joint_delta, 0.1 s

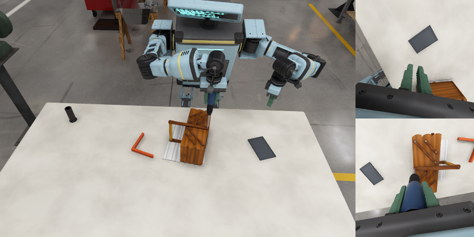R joints 117 9 -76 87 95 -105 79, 464 12 1105, 0 0 -100, 0 -100 0, 34. L joints 93 63 -55 122 94 -110 118, 401 311 1052, 0 0 -100, 87 -49 0, 11. Torso joints 450. Base. Camera 1283 -98 1823, -70 -4 -71, -5 100 0

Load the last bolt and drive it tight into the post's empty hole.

R500498500498501500500467 B500500500
